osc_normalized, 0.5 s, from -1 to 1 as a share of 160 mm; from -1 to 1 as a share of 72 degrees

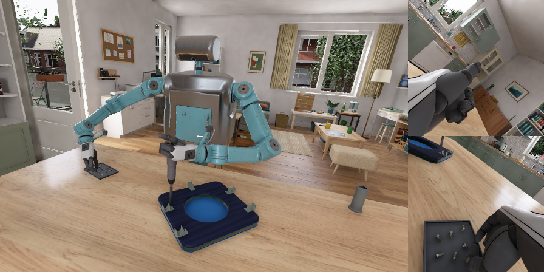R 439 -368 17, -11 24 -96, 86 51 3, 0, tips 18 36 106, 18 58 107, 6 44 74. L 555 25 259, -1 -100 10, -100 1 -5, 0, tips 66 -95 79, 22 -33 68, 5 -29 63. Base. Camera 1108 356 497, -91 -27 -30, -31 95 7

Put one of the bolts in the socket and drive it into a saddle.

[0.000, 0.000, 0.000, 0.000, 0.000, 0.000, 1.00, 0.000, 0.000, 0.000, 0.000, 0.000, 0.000, 0.000, 0.000, 0.000, 0.001, 0.000, 0.023, 0.000, 0.000, 0.000, 1.00, 0.000, 0.000, 0.000, 0.000, 0.000, 0.000, 0.000, 0.000, 0.000, 0.000, 0.000, 0.000]
